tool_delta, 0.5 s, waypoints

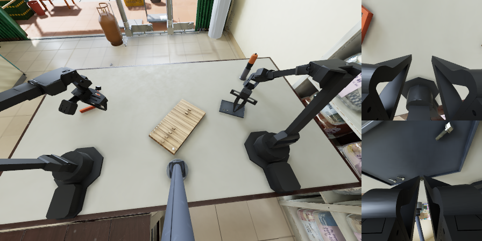R 325 627 433, -35 80 -48, 80 -1 -60, 6. L -385 502 360, 0 100 1, 92 1 -40, 34. Head -6 60. Camera 652, 0 87 50, 100 0 0

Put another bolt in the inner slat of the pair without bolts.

R468476481495509492496 L500500500500500500499
